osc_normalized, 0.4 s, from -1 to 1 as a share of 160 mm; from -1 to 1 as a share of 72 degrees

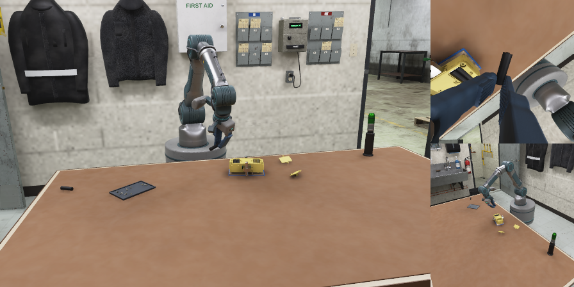R 371 282 135, -41 -26 -87, -36 -83 42, 11. Base. Camera 1696 798 550, -89 -36 -28, -37 93 -2

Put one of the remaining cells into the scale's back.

[-0.228, 0.480, -0.013, 0.018, 0.088, 0.350, 0.86, 0.000, 0.000, 0.000]
